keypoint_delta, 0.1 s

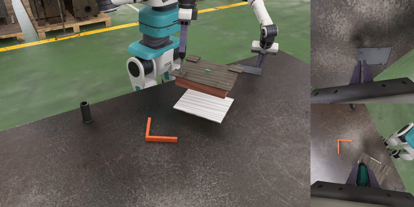R 111 480 1044, -3 100 1, 15 0 99, 27. L 599 758 1405, 10 93 36, -96 -1 29, 8. Base. Camera 802, 0 59 81, 100 0 0

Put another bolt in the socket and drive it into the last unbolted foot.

R499500500504499527496500474 L500500500496501501504501498 B500500500
